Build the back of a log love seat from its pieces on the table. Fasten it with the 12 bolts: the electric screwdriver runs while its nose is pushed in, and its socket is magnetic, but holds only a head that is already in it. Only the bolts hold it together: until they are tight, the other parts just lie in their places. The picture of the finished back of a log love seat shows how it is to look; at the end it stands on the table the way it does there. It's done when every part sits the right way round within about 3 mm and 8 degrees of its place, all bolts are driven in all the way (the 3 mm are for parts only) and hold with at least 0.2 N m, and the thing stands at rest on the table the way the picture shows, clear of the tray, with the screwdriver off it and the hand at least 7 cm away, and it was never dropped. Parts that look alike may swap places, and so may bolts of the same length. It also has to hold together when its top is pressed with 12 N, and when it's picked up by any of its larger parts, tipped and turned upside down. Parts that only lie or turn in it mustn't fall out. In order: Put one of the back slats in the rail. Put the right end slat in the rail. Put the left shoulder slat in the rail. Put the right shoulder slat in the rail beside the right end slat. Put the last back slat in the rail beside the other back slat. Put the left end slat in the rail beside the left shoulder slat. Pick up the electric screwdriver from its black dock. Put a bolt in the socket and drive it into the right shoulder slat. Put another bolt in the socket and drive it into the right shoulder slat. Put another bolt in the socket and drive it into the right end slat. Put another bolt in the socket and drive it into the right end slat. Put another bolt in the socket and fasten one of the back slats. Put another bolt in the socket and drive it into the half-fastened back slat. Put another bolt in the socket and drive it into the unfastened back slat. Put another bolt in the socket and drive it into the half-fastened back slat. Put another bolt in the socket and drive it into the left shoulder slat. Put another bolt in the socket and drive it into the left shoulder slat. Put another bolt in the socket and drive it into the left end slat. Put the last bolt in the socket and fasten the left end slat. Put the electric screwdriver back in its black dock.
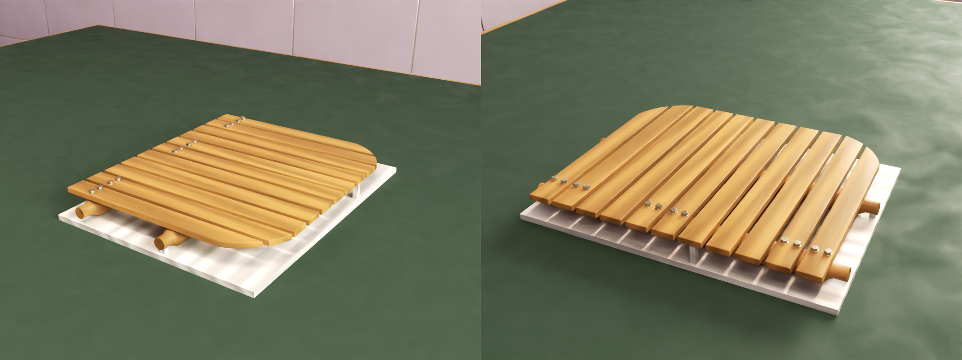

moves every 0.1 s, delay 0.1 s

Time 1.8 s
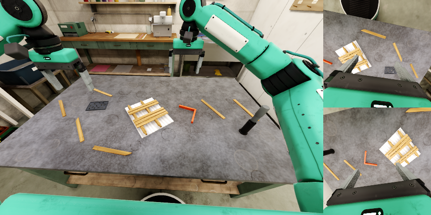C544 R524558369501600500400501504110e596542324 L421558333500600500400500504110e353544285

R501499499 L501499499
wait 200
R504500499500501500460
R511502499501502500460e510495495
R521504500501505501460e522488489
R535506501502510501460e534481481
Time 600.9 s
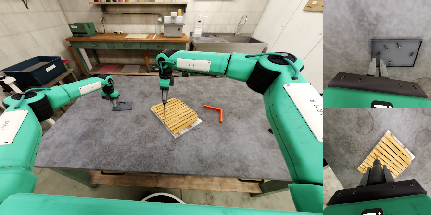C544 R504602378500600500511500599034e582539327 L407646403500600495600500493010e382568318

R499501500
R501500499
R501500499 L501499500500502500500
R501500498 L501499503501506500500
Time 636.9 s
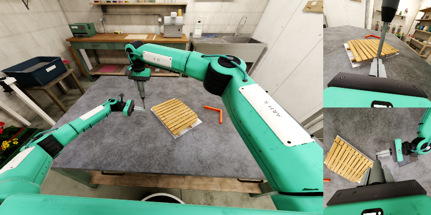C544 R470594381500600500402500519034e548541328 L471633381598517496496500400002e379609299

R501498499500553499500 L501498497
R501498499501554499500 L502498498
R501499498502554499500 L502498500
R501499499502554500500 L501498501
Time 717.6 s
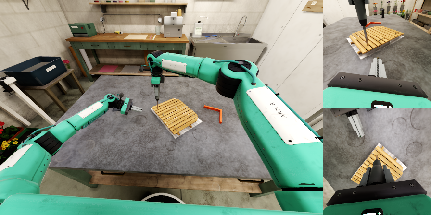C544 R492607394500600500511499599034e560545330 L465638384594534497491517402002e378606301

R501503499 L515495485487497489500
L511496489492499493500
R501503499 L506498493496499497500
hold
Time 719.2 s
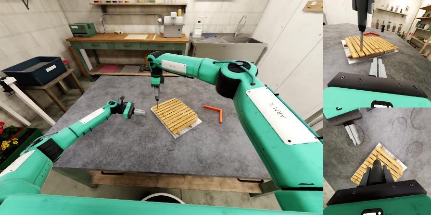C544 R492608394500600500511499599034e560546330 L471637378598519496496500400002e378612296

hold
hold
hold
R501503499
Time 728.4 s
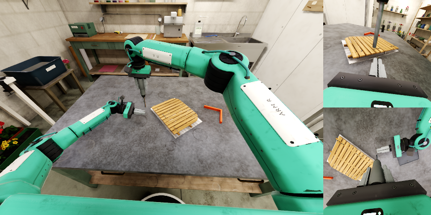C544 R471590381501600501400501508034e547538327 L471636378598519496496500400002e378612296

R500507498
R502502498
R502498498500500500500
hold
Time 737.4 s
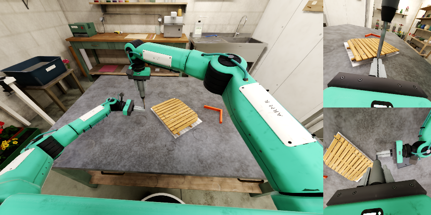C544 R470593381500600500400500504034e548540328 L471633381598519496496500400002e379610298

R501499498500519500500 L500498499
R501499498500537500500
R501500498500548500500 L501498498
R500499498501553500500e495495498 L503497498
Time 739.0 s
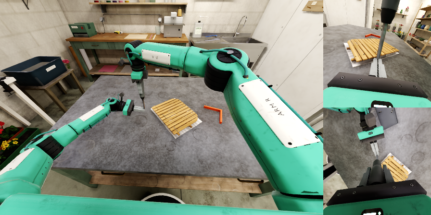C544 R470593381500600499511501599034e546536326 L471633381598519496496500400002e379610298

hold
hold
hold
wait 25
L501499499500500500515
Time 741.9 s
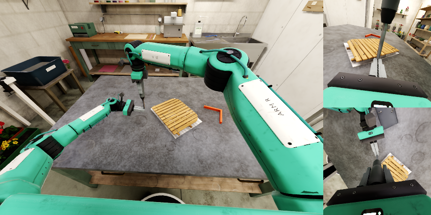C544 R470593381500600499511501599034e546536326 L471633381598519496496500400002e379610298

L501499499500500500508
hold
hold
R503496499 L497499499
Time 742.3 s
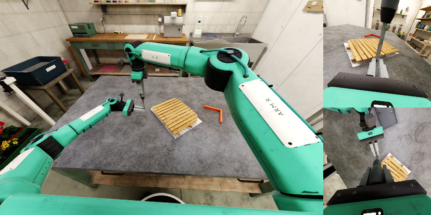C544 R470593381500600500511500599034e546536326 L471633381598519496496499400010e379610298

R506491499 L490500499
R514489504 L482503501496499504500
R526495513 L475505504487498511500
R536504521 L470506507479496519500
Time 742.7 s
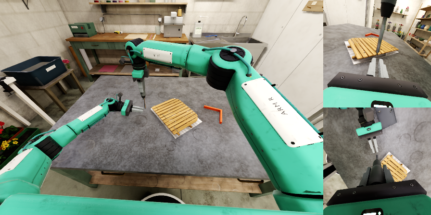C544 R473591382500600500511500599034e548535326 L467634381598521496497497400010e377609297

R539513525 L470506508475493524500
R535517524 L471505509473490527500
R528518520 L472505508473487528500
R519516513 L473504508474483529500
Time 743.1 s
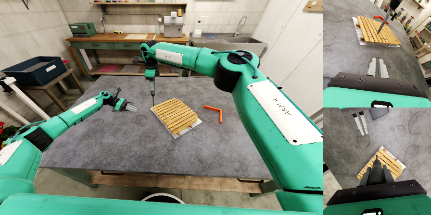C544 R487596392500600500511500599034e556539328 L454637384587548493512464408010e373596301

R510513505 L475504506476481530500
R504507500 L476503506478479530500
L475502506480477530500
R501499498 L475502507483475530500
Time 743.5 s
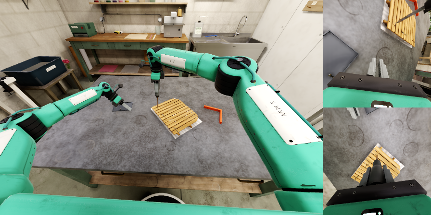C544 R492602396500600500511500599034e558543329 L442639387563577490553448433010e373583307

L474502508486474530500e514474518
Re495501500 L473502509489473529500
L471502510492472529500
R501497499 L472503509495475526500
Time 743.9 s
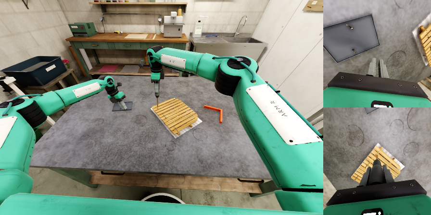C544 R492602396500600500511500599034e558542329 L431640391529595488591468472010e377571313

L473506509497479522500
L479509507499485515500
L489512503500492508500
L497510500
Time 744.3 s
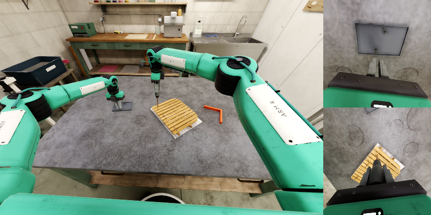C544 R492603396500600500511500599034e557542329 L419643395503599488600497503010e382567317

L501504499
hold
hold
hold
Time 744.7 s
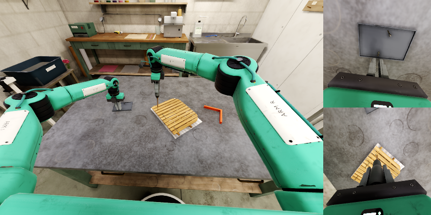C544 R492603396500600500511500599034e558542329 L418646396501599488600500505010e383569318

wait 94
R500499498
R497500499
R496500499
R497500499
R500500499
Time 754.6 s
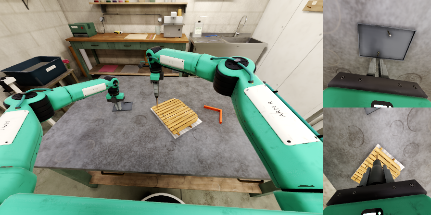C544 R491603396500600500511500599034e556543329 L418646396501599488600500505010e383569318

R501501499
R502500499 L501499500501500500500
L501500504503500500500
R501499498 L500501508505501501500
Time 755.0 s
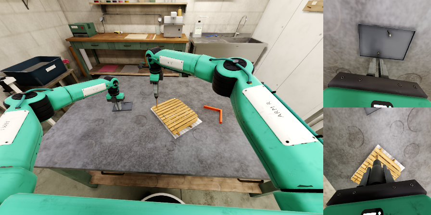C544 R490604396500600500511500599034e556543329 L419647396501599488600500505010e383569318

R501500498 L500502509507502501500
L500504508507501500500
R501501499 L501506505506501500500
L501505503
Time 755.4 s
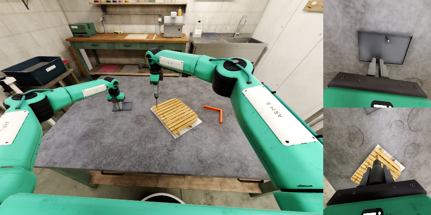C544 R490605396500600500511500599034e556544329 L418648400500600497600500503010e382569318

L501504501
L501503499
hold
hold
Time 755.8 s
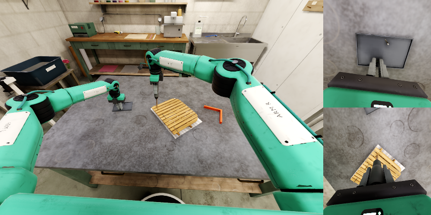C544 R490605396500600500511500599034e556544329 L418651401500600499600500503010e383570318

L501498499501500500491
hold
hold
hold
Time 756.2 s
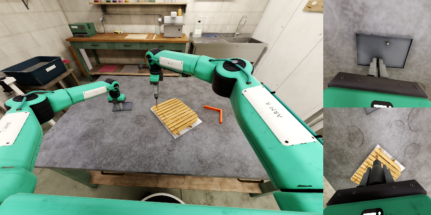C544 R490605397500600500511500599034e556544329 L418651401500600500600500503006e382570317

L500498499
L500495500
L500491500
L498492502
L496496505
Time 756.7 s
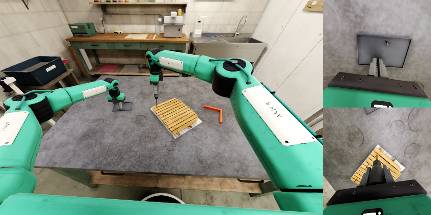C544 R490605397501600500511500599034e556544329 L418649401500600500600500503006e382570317

L497501505
L499504502
L499504499
L499502498500500500514
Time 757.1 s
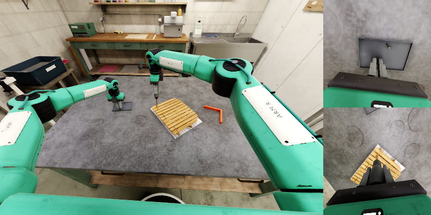C544 R490605397500600500511500599034e556544329 L417650403500600500600500503006e384570318

L500500498500500500504
hold
L501496499
L500492498
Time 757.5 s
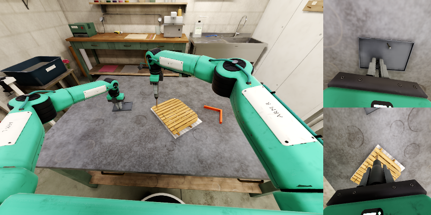C544 R490605397501600500511500599034e556544329 L416651403500600500600500503010e384571318

L500489493498500500500
L501489486496500500500
L502492486496500500500
L501495490
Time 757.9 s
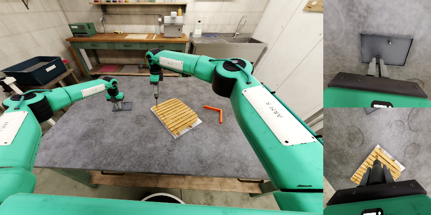C544 R490605397500600500511500599034e556544329 L416647400500600496600500503010e382569317

L500498494
L500498497
hold
hold
hold
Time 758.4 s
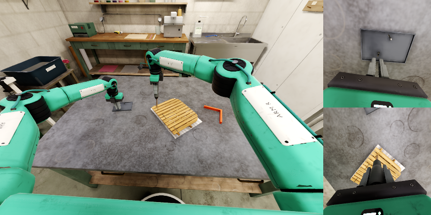C544 R490605397500600500511500599034e556544329 L416647398500600495600500503010e381569316

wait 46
L501499499
R501499498 L501502501
R502500499 L501505504
R502501499 L501507505499501500500
L501508503
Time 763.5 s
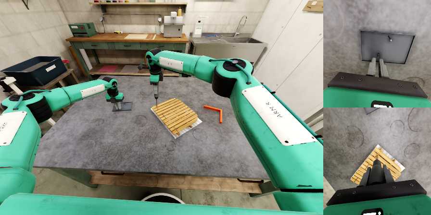C544 R490606397500600500511500599034e556544329 L416648399500600495600500503010e382569317

R501500498 L502507500
R501500498 L501504499
L501502499
hold
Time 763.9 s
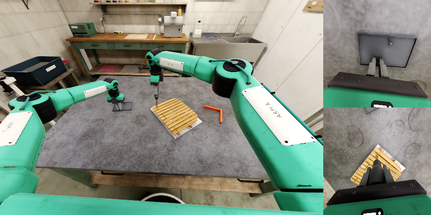C544 R491606397500600500511500599034e556545329 L417651400501600494600500502010e384571319

hold
L501502499500500500490
hold
L501502498
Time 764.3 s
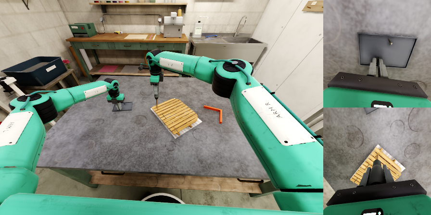C544 R491606397500600500511500599034e556545330 L416651401500600494600500502002e384571319

hold
R501500499
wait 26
L502498498
R501502499 L503492498500501499500
R501503499 L509486496500505496500
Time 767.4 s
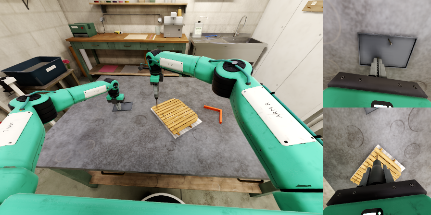C544 R491606397500600500511500599034e556545330 L417651400500600495600500502002e384571319

R501503499 L521484491501513489500
R501503499 L532487486502520482500
R501503499 L535491485503524477500
L535493485506527474500
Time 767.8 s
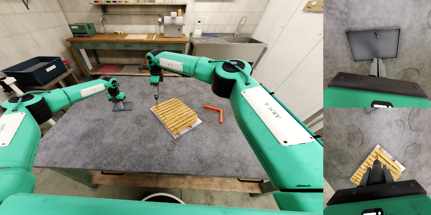C544 R490607397500600500511500599034e555545330 L424646397514599495598486485002e380571316

R502503499 L534494486509527472500
L531495487511526472500
L530495487514525472500
R501503499 L530495488517524473500
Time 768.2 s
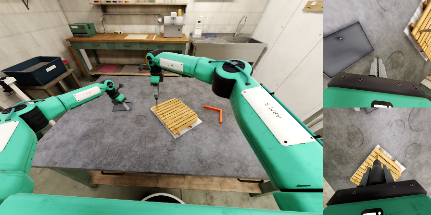C544 R491607397500600500511500599034e556545330 L438643392548587494572456446002e375579311

L529494488519522472500
R501503499 L529493488521520472500
L529493488523517473500
R502503499 L530493487525515473500
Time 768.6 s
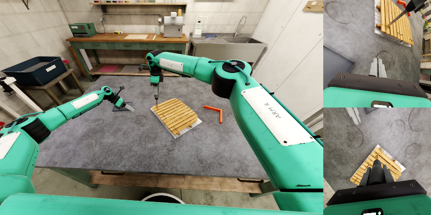C544 R491607397500600500511500599034e556545330 L451641387577564495531455416002e373591305

L530493486525513474500
L530493486523510476500
R501503499 L529493486520507480500e510527492
L523494488515504486500
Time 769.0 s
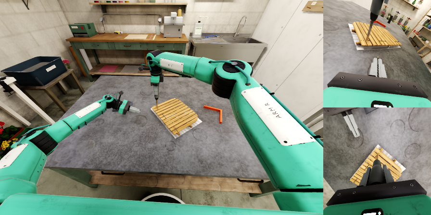C544 R491607397500600500511500599034e556545330 L463638382594534496502483401002e376605299

L517496491510502491500
L512498493505501495500
R501503499
hold
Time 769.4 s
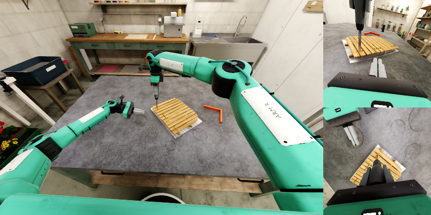C544 R491607397500600500511500599034e556545330 L470636378598520496496499400002e378611297

L500499500500500500500
R501503499
L501499499
hold
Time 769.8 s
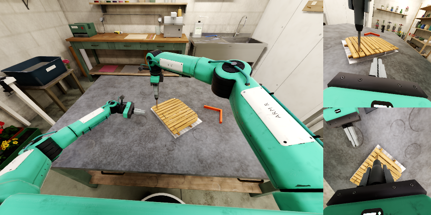C544 R491607397500600500511500599034e556545330 L471636378598519496496499400002e378611297

R501503499
hold
hold
hold
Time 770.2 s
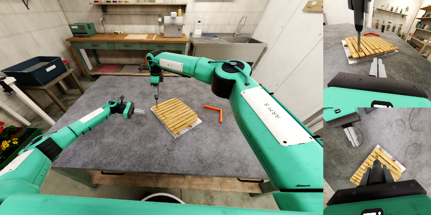C544 R491607397500600500511500599034e555545330 L471636378598519496496499400002e378611297

hold
hold
hold
R501503498
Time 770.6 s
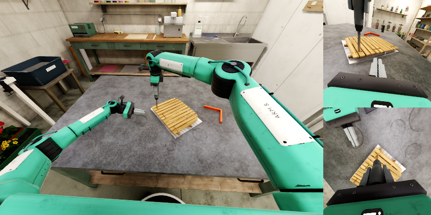C544 R491607397500600500511500599034e555546330 L471636378598519496496499400002e378611297

hold
R502503499
R502503499
R501504499
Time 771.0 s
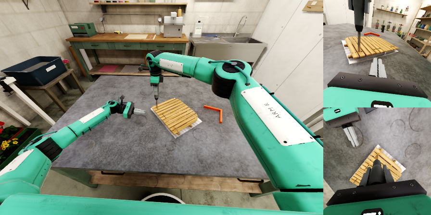C544 R491608397500600500511500599034e556545330 L471636378598519496496499400002e378611297

hold
hold
hold
hold
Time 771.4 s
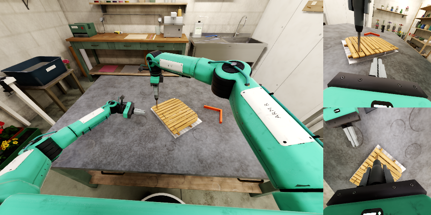C544 R491608397500600500510500599034e556546330 L471636378598519496496499400002e378611297

hold
hold
hold
hold
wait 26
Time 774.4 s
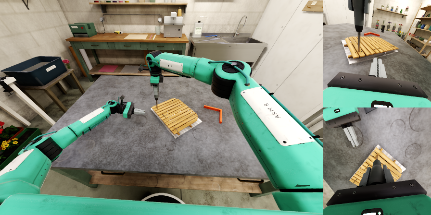C544 R491608397500600500511500599034e556546330 L471636378598519496496499400002e378611297

hold
hold
hold
hold
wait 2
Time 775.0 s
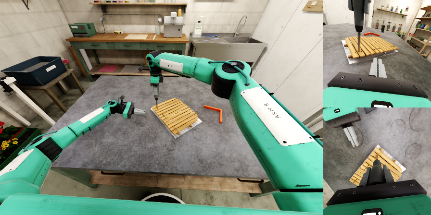C544 R491608397500600500511500599034e556546330 L471636378598519496496499400002e378611297

hold
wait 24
R501501499
R501498498
R499498497502500498500
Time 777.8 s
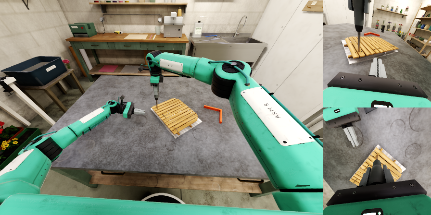C544 R491608397500600500511500599034e556546330 L471636378598519496496499400002e378611297

R496499495503500496500
R491500492505500492500
R488501490507500489500
R486502489508500488500
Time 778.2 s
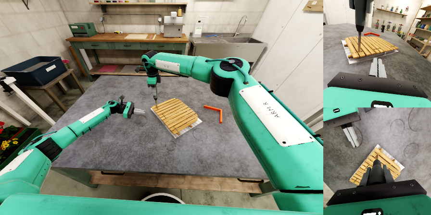C544 R488607395509599506510493599034e553543329 L471636378598519496496499400002e377611296

R487503489508500488500
R487504489508500488500
R487504490507500489500
R489504491506500491500
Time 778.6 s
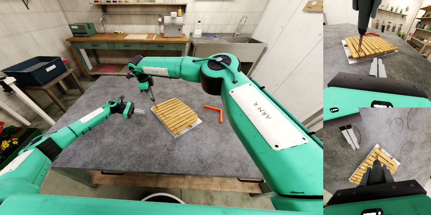C544 R482608391526595517508480598034e544540327 L471636378598519496496499400002e378611297

R492502493505500493500
R496499496
R500495498501500499500
R502486498 L501499499
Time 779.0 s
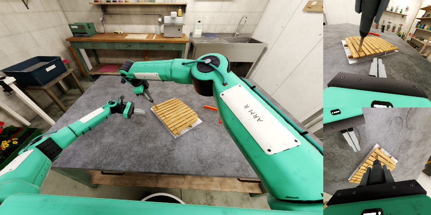C544 R479609389534591523506474596034e536540325 L471636378598519496496499400002e378611296

R501477497500499500500
R500473497494487500500
R498474497486472500500
R497477496482461501500
